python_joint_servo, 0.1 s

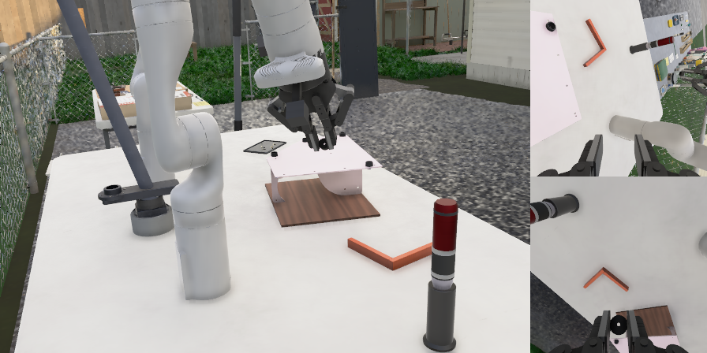R joints -74 -7 -1 119 -24 78 -42, 236 -485 307, 34 25 -91, -82 55 -15, 16. L joints -6 18 -41 104 -44 53 15, 335 -63 342, -19 -73 -65, -30 -59 75, 32. Camera -79 -1207 510, 28 91 -32, 95 -31 -6
right.servo_j([-1.297, -0.117, -0.019, 2.069, -0.418, 1.367, -0.734])
right.gripper.move(0.016)
left.servo_j([-0.098, 0.315, -0.724, 1.823, -0.775, 0.930, 0.265])
left.gripper.move(0.032)

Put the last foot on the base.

right.servo_j([-1.270, -0.127, -0.034, 2.038, -0.476, 1.519, -0.856])
right.gripper.move(0.000)
left.servo_j([-0.106, 0.329, -0.725, 1.813, -0.856, 0.938, 0.189])
